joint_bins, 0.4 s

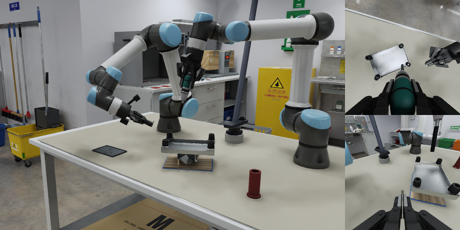R joints -8 20 102 66 58 20, 455 -208 157, -63 62 -47, 71 71 0, 2. L joints 39 -1 95 108 91 51, 395 -25 350, 19 -15 -97, 19 -97 18, 35. Camera 1437 778 503, -74 -63 -22, -65 76 0

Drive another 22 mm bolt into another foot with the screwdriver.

128 128 128 128 128 128 0 152 152 121 169 132 119 75
